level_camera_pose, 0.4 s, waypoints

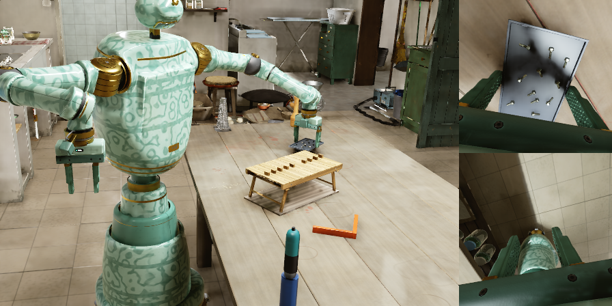R -348 508 1137, 0 100 -1, -99 0 -16, 49. L 360 696 2106, 1 100 1, 79 0 -62, 96. Base. Camera 1507, 1 34 94, 100 -2 0
R413627534500600499401500484049 L590674777501600501579500438096 B500500500

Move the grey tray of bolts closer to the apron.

R410621534500600500426500433052 L577670762500600500565500424080
